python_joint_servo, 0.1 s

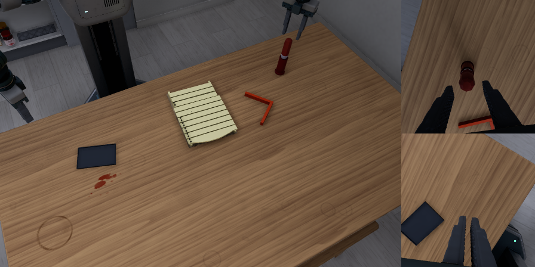R joints 112 70 -109 121 -83 88 -61, 484 -398 218, 0 0 -100, -94 -35 0, 10. L joints 78 77 -65 78 -95 102 120, 528 681 227, 0 0 -100, 87 50 0, 52. Torso joints 679. Base. Camera 1363 -197 1133, -50 27 -82, 46 89 2
right.servo_j([1.946, 1.224, -1.903, 2.103, -1.449, 1.527, -1.071])
right.gripper.move(0.010)
left.servo_j([1.357, 1.343, -1.140, 1.370, -1.662, 1.774, 2.095])
left.gripper.move(0.052)
torso.move(0.679)
base.move(0.000, 0.000, 0.000)

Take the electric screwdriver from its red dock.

left.servo_j([1.304, 1.353, -1.152, 1.375, -1.655, 1.711, 2.201])
